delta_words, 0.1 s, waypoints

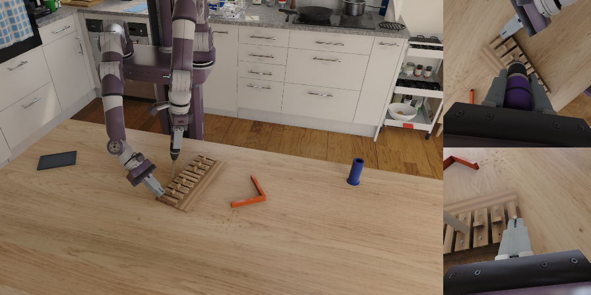R -224 838 896, 68 60 -42, -53 0 -85, 2. L -158 658 957, -15 99 -2, -27 -2 96, 35. Base. Camera 876, 0 58 81, 100 0 0

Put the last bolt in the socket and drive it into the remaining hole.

R left 8 up 13 away 7 tipaway 0 close 2 L left 13 up 5 away 18 tipnear 1 cw 1 tipleft 6 close 9 B500500500
